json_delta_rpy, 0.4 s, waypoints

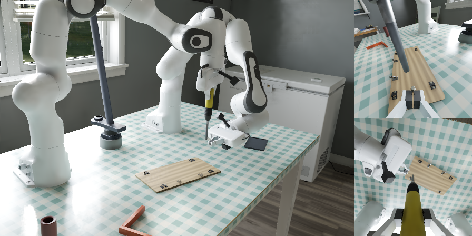R 438 102 307, 1 1 -100, 17 -99 -1, 29. L 447 140 100, -40 -86 -31, -87 46 -15, 2. Camera 1085 -1031 635, -55 78 -31, 81 59 5

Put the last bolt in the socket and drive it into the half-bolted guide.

{"right": {"position": {"x": 0.0, "y": -0.1, "z": 0.8}, "grip": 0.00}, "left": {"position": {"x": -4.6, "y": -16.5, "z": -0.6}, "rotation": {"roll": 1.1, "pitch": 8.5, "yaw": 2.6}, "grip": 0.00}}
